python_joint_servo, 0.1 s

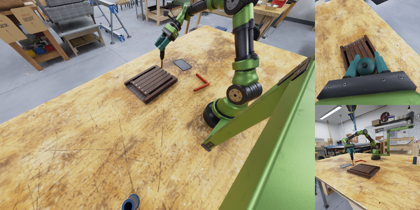R joints 20 35 -1 79 25 93 41, 510 -19 213, 23 73 -64, 95 -31 0, 41. Camera 32 450 536, 41 -40 -82, -69 -72 0
arm.servo_j([0.356, 0.606, -0.023, 1.387, 0.434, 1.622, 0.716])
arm.gripper.move(0.041)

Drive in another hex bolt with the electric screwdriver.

arm.servo_j([0.365, 0.559, -0.029, 1.460, 0.451, 1.600, 0.706])
arm.gripper.move(0.032)
